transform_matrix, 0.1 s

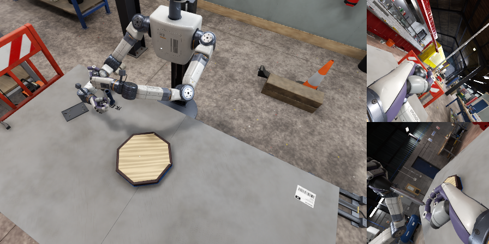R 599 -157 188, -41 89 20, 91 42 0, 0, tips 18 38 106, 19 51 108, 7 45 63, -10 43 56, -22 42 51. L 563 -221 389, -55 -83 5, -83 54 -14, 0, tips 36 -65 102, 20 -35 72, 5 -33 72, -9 -29 68, -21 -28 67. Base. Camera 1071 446 1048, -51 -17 -84, -38 92 5
right matrix: 0.079 0.909 -0.410 0.599 -0.180 0.418 0.891 -0.157 0.980 0.003 0.197 0.188; gripper: 0.000; thumb: 0.018 0.038 0.106; index: 0.019 0.051 0.108; middle: 0.007 0.045 0.063; ring: -0.010 0.043 0.056; little: -0.022 0.042 0.051
left matrix: -0.088 -0.829 -0.552 0.563 0.121 0.541 -0.832 -0.221 0.989 -0.140 0.052 0.389; gripper: 0.000; thumb: 0.036 -0.065 0.102; index: 0.020 -0.035 0.072; middle: 0.005 -0.033 0.072; ring: -0.009 -0.029 0.068; little: -0.021 -0.028 0.067
base: 0.000 0.000 0.000

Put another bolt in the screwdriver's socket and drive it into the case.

right matrix: 0.079 0.909 -0.410 0.598 -0.180 0.418 0.891 -0.157 0.980 0.003 0.197 0.189; thumb: 0.018 0.043 0.104; index: 0.021 0.046 0.105; ring: -0.011 0.043 0.056; little: -0.021 0.041 0.052
left matrix: -0.092 -0.829 -0.552 0.562 0.116 0.541 -0.833 -0.221 0.989 -0.140 0.046 0.390; thumb: 0.034 -0.072 0.098; index: 0.022 -0.043 0.054; middle: 0.005 -0.045 0.055; ring: -0.010 -0.042 0.056; little: -0.022 -0.041 0.046
